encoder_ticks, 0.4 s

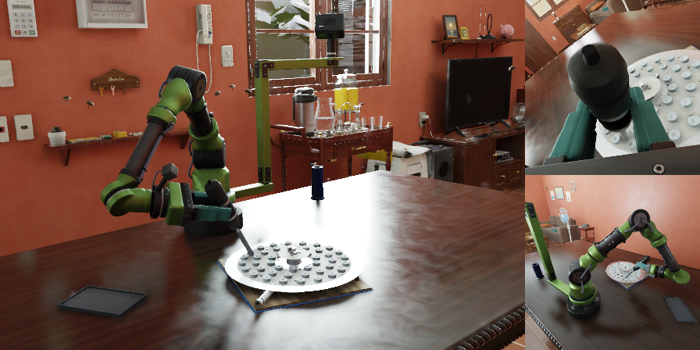R joints 40 45 -22 98 4 146 -13, 320 -174 917, 35 92 -20, 85 -40 -34, 36. Camera 1256 -786 1228, -77 60 -21, 62 79 -3
2505,2559,1795,3168,2092,3711,1900,36

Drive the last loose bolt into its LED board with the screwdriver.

2502,2562,1794,3170,2096,3709,1900,27
